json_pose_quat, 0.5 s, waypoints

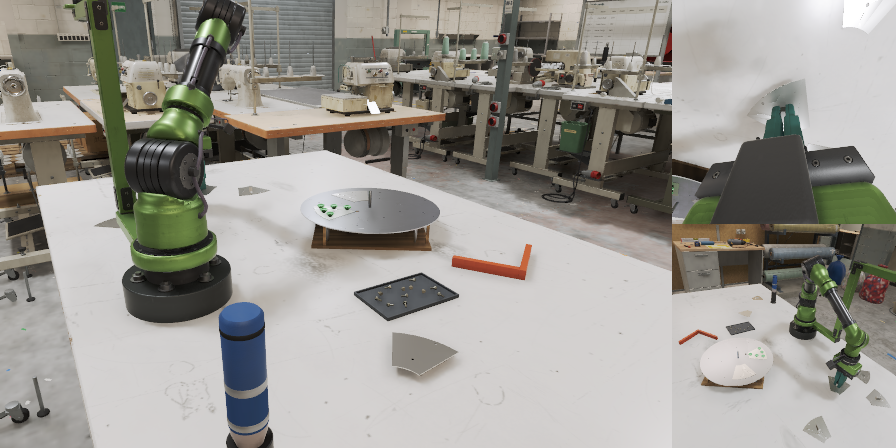R 172 425 63, 0 -1 -100, -10 99 -1, 7. Camera -172 -743 401, 51 79 -35, 84 -54 1
{"arm": {"position": [0.172, 0.425, 0.063], "rotation": [0.001, -0.050, 0.999, -0.006], "gripper": 0.007}}

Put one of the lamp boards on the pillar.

{"arm": {"position": [0.266, 0.330, 0.099], "rotation": [-0.002, 0.236, 0.971, -0.028], "gripper": 0.000}}
